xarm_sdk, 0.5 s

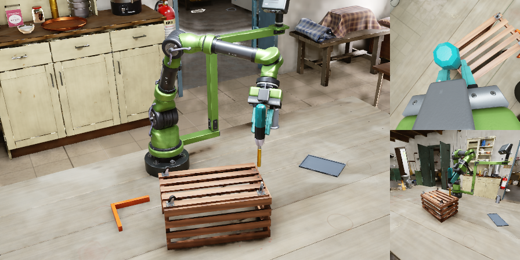R 423 147 311, 43 -42 -80, -69 -72 1, 29. Camera 1514 -548 981, -81 36 -46, 42 90 -4
arm.set_servo_cartesian([423.0, 147.0, 310.8, 179.4, -37.0, -43.2])
arm.set_gripper_position(265)

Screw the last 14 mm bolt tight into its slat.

arm.set_servo_cartesian([453.6, 136.4, 307.2, 179.5, -37.3, -44.7])
arm.set_gripper_position(0)
